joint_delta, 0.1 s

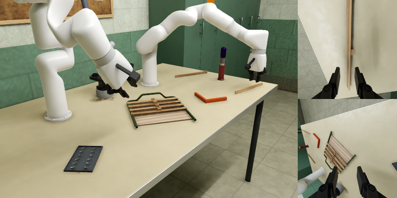R joints 7 -2 -14 124 37 68 -24, 501 -260 229, 0 58 -82, 0 -82 -58, 44. L joints -21 49 -17 74 15 60 -141, 616 683 70, 0 0 -100, -98 20 0, 34. Camera 1127 -812 512, -64 68 -37, 73 68 -2

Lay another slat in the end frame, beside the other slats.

R500500500500500500500499 L499508503505501488499500
